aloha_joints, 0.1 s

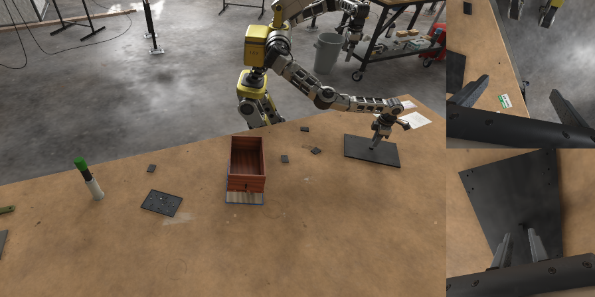R joints 66 36 -56 46 -117 90 10, 575 -379 60, 0 0 -100, -10 -99 0, 28. L joints 113 11 -88 86 -67 97 -103, 404 -15 321, 0 0 -100, 0 100 0, 110. Torso joints 374. Base. Camera 39 -1455 960, -14 69 -71, 98 20 0
[1.981, 0.189, -1.544, 1.503, -1.174, 1.695, -1.794, 1.00, 1.160, 0.623, -0.973, 0.794, -2.041, 1.572, 0.176, 0.25, 0.374, 0.000, 0.000, 0.000]

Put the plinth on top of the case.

[1.981, 0.189, -1.544, 1.503, -1.174, 1.695, -1.794, 1.00, 1.156, 0.620, -0.974, 0.788, -2.042, 1.565, 0.174, 0.25, 0.374, 0.000, 0.000, 0.000]
